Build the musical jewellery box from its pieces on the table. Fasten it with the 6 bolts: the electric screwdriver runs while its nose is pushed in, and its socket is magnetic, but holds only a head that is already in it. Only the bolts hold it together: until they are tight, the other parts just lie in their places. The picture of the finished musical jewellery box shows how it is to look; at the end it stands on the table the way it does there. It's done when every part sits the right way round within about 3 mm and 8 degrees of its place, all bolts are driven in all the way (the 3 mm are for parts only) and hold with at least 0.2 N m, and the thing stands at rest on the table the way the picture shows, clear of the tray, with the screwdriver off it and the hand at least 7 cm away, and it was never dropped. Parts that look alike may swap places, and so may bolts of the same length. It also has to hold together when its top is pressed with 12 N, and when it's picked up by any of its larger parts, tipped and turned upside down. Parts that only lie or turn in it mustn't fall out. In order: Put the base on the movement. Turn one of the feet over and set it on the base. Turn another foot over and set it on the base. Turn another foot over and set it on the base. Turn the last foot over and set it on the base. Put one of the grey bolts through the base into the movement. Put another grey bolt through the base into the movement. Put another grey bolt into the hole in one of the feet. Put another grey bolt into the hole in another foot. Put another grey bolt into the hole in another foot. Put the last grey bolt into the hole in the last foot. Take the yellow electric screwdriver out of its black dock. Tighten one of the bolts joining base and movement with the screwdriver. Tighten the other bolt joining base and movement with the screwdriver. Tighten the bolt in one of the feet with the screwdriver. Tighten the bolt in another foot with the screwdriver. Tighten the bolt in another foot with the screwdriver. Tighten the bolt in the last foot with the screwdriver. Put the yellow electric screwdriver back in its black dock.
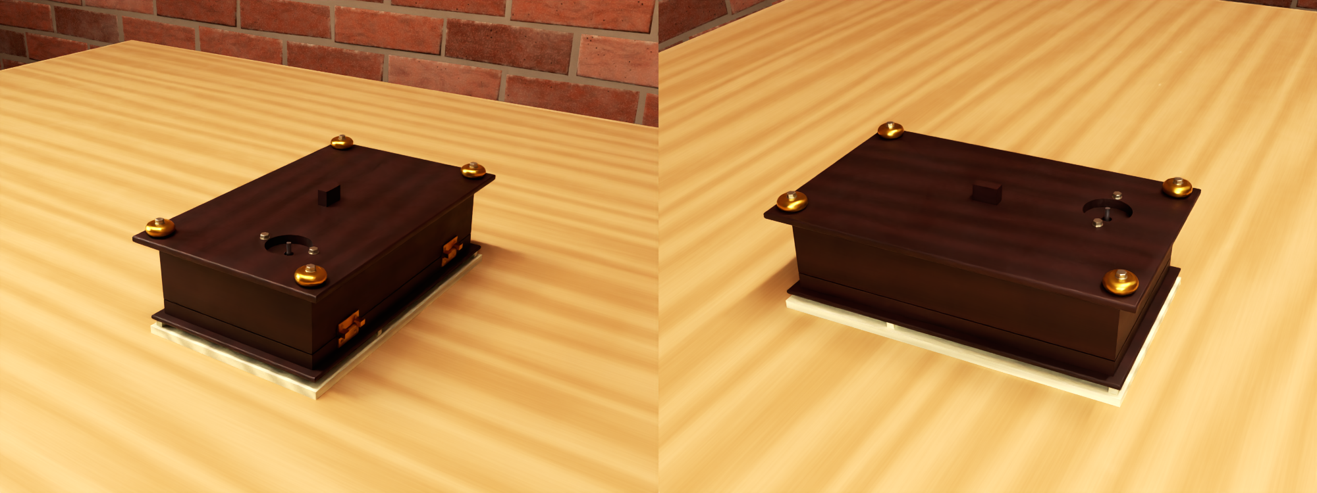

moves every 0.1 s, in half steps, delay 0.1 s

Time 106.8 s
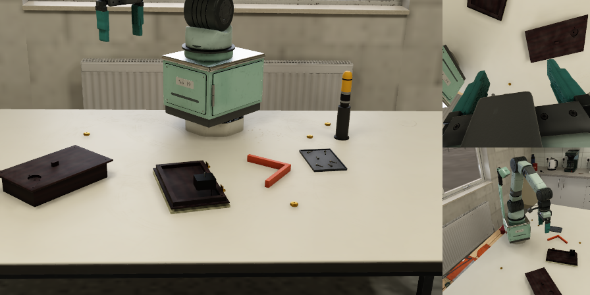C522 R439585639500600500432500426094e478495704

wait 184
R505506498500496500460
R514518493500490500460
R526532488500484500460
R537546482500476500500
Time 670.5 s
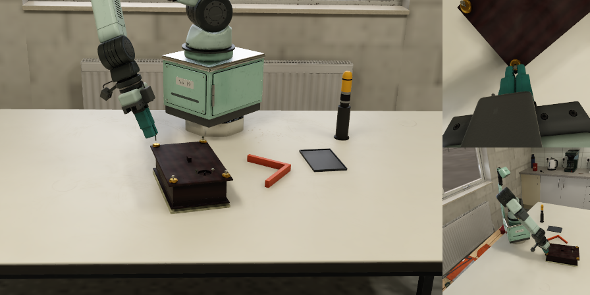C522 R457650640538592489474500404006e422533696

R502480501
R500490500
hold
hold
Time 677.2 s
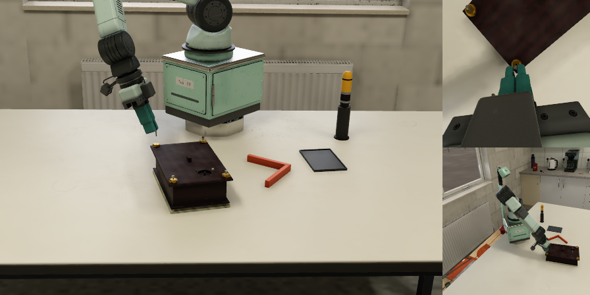C522 R457648641538592489474500403006e423531698

R500512500
R500512500
R498512499
R499512497
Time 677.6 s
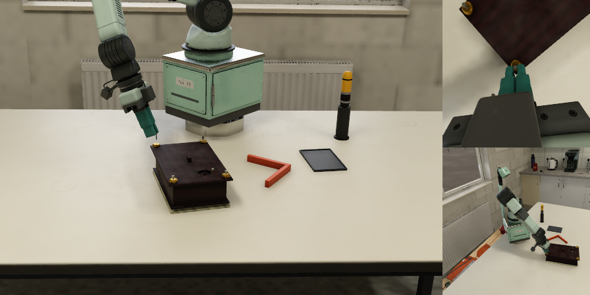C522 R457650640538592489474500404006e422532696

R501510498
R502508501
R499506502
R499504502
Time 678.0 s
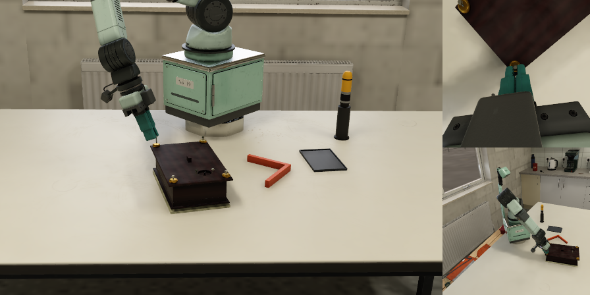C522 R457652640538592489474500404006e422534695

R500504500
R500504500
hold
R500502500
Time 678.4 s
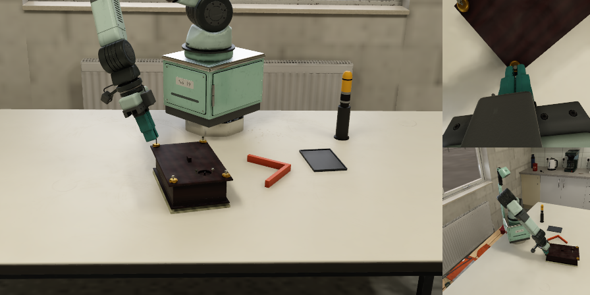C522 R457653640538592489474500404006e421534695

R500504500
hold
R500500500
hold
hold
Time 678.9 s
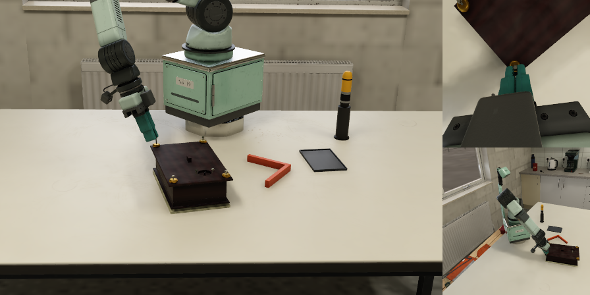C522 R457653640538592489474500404006e421535695

hold
hold
hold
hold
hold
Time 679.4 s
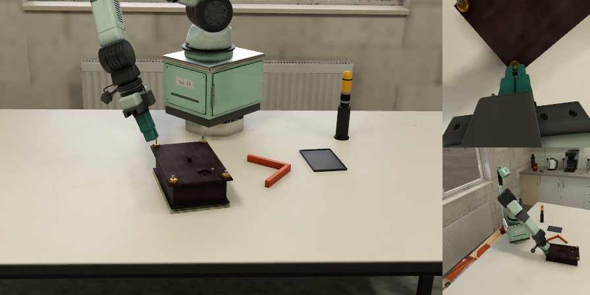C522 R457653640538592489474500404006e422534695

hold
hold
hold
hold
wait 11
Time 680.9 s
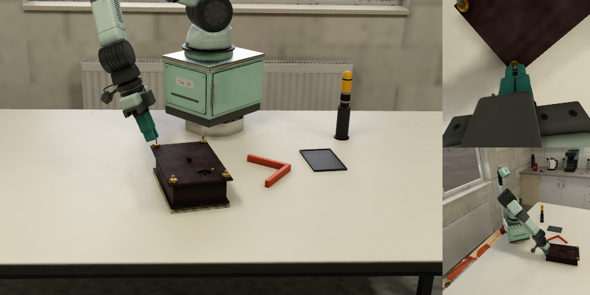C522 R457653640538592489474500404006e422534695

hold
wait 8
R500498500
hold
R499500502
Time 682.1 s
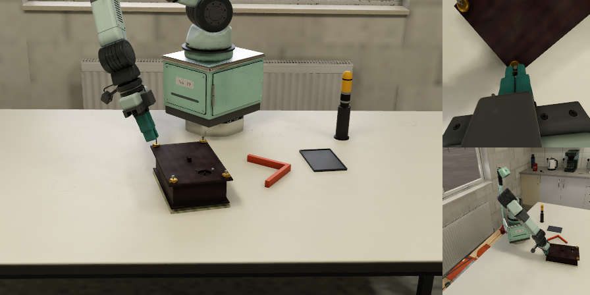C522 R457653640538592489474500404006e422534695

hold
R500502500
R500502500
R500504500
R500504500
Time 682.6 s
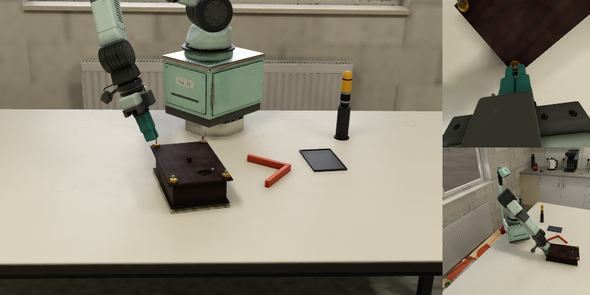C522 R457653640538592489474500404006e421534695

R500500500
hold
hold
hold
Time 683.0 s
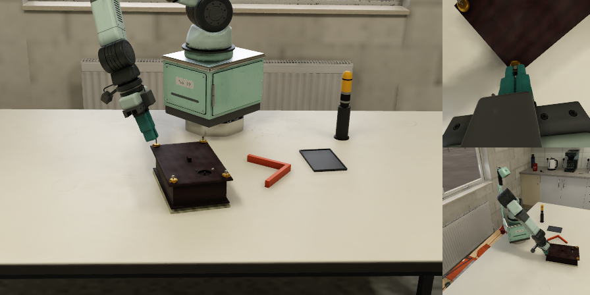C522 R457653640538592489474500404006e421534695

hold
hold
hold
hold
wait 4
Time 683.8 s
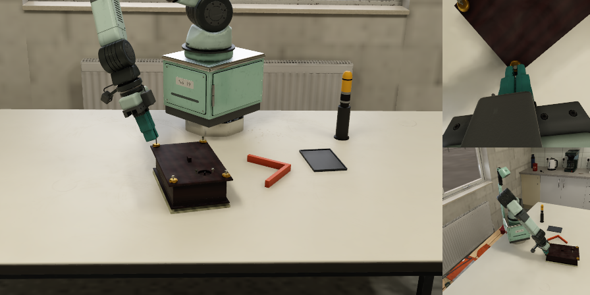C522 R457653640538592489474500404006e421534695

hold
hold
hold
hold
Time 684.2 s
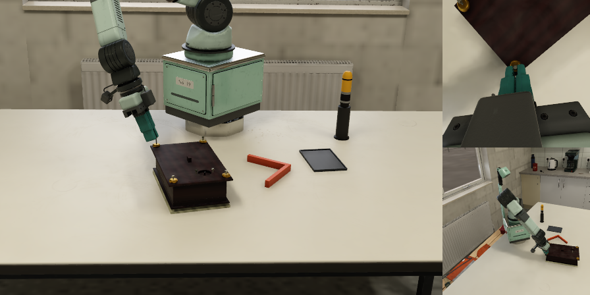C522 R457653640538592489474500404006e421534695

hold
hold
hold
hold
hold
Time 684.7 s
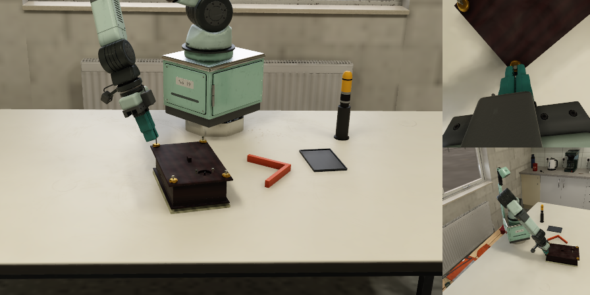C522 R457653640538592489474500404006e421534695

hold
hold
hold
hold
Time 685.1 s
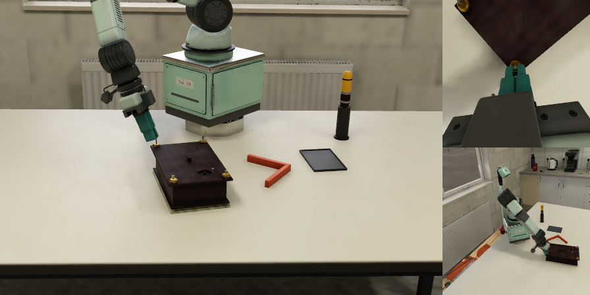C522 R457653640538592489474500404006e421534695

hold
hold
hold
hold
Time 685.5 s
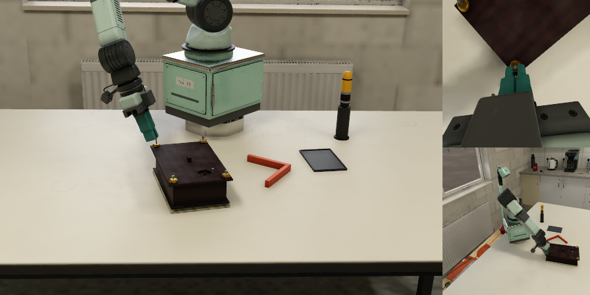C522 R457653640538592489474500404006e421534695

hold
hold
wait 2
R500498500
hold
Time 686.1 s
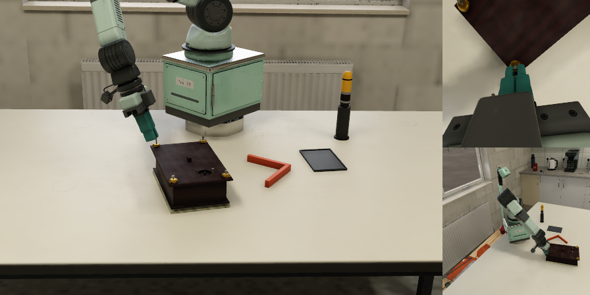C522 R457653640538592489474500404006e421534695

R497500501
hold
R500502500
hold
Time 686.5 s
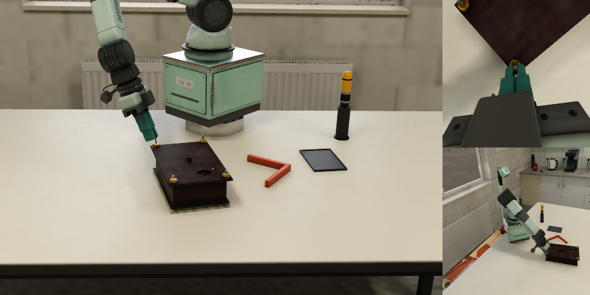C522 R457653641538592489474500404006e421534695

hold
R500502500
hold
R500504500
R500506500
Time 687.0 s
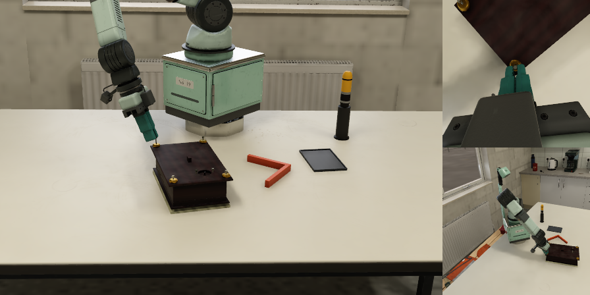C522 R457653640538592489474500404006e421534695

R500500500
hold
hold
hold
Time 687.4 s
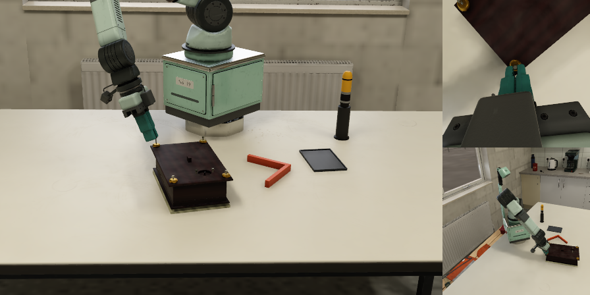C522 R457653641538592489474500404006e421534695

hold
hold
hold
hold
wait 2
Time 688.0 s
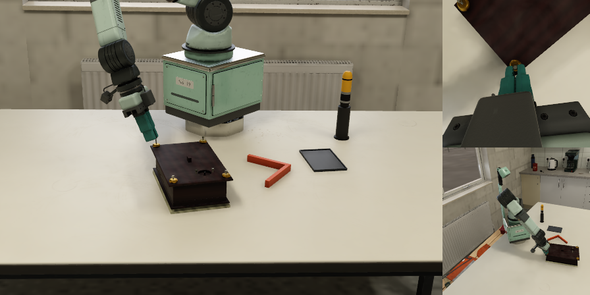C522 R457653641538592489474500404006e421534695

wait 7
R501498503
R501494503
R500488500
R501482498
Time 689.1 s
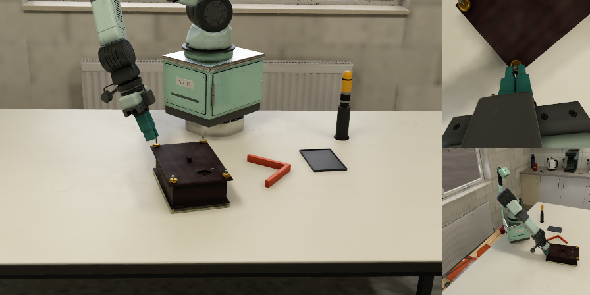C522 R457652641538592489474500404006e422534695

R501476498
R501474498
R500482500
hold
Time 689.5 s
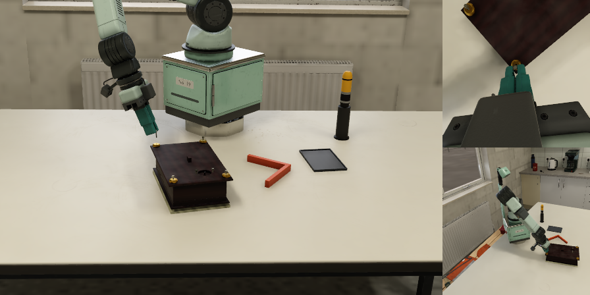C522 R457648640538592489474499404006e423531697

hold
hold
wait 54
R501504498
R501510498
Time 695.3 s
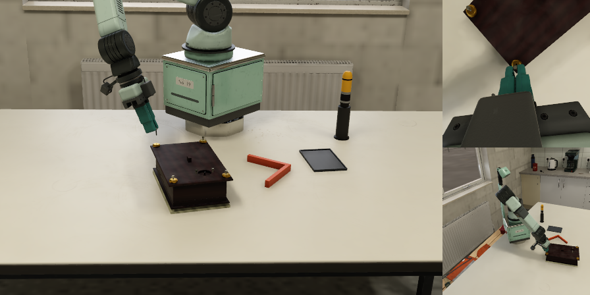C522 R457647641538592489474500404006e423530698

R500512500
R500512500
R500512500
R500512500
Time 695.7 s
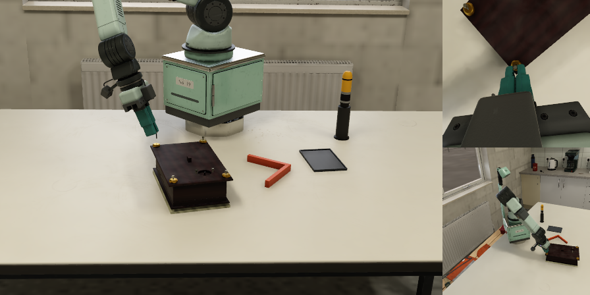C522 R457649641538592489474500404006e422532697

R500512500
R500512500
R500510500
R500508500
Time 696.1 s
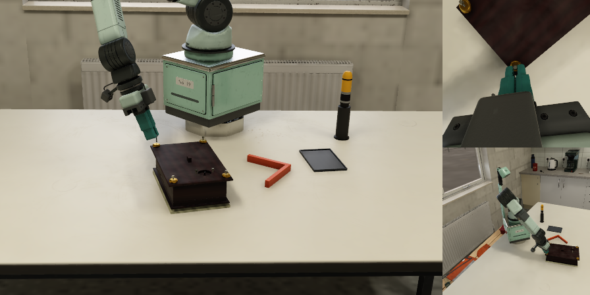C522 R457652640538592489474500404006e422533695

hold
R500502500
hold
R500502500
hold
R498504499
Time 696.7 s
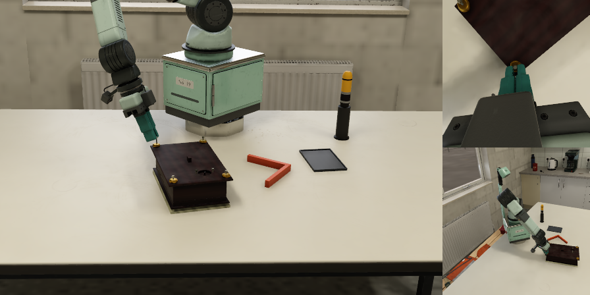C522 R457653640538592489474500404006e422534695

hold
R500500500
hold
hold
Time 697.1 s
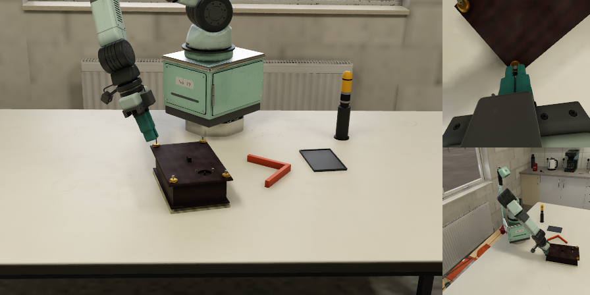C522 R457653640538592489474500404006e421534695

hold
hold
hold
hold
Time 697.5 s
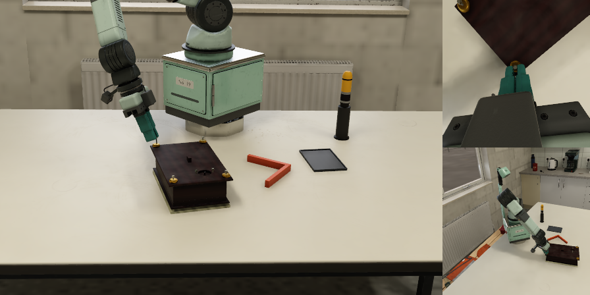C522 R457653640538592489474500404006e422534695

hold
hold
hold
hold
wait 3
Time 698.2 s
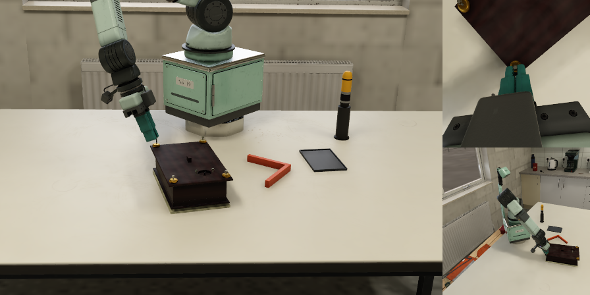C522 R457653640538592489474500404006e422534695

hold
hold
hold
hold
hold
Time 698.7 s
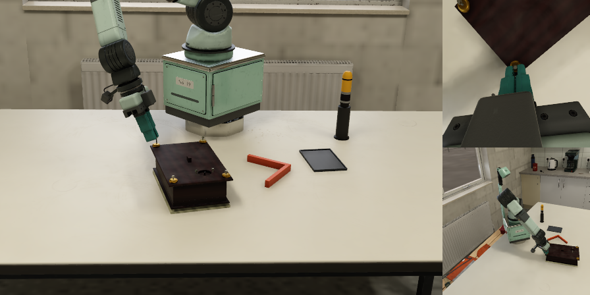C522 R457653640538592489474500404006e422534695

hold
hold
hold
hold
hold
